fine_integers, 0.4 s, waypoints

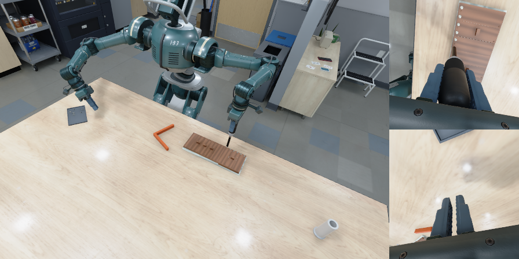R 482 -211 840, -8 46 -88, -70 -65 -28, 8. L 285 507 938, 0 0 -100, 100 -1 0, 32. Base. Camera 1007 639 1612, -64 -29 -71, -49 87 9
48161,-21122,83977,-25112,10075,3519,800,28515,50711,93797,-22346,-22062,-48,3239,0,0,0

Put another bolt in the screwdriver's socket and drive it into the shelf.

50246,-29417,81962,-23349,16272,4339,900,28521,50695,93910,-22345,-22071,-51,0,5,-9,0
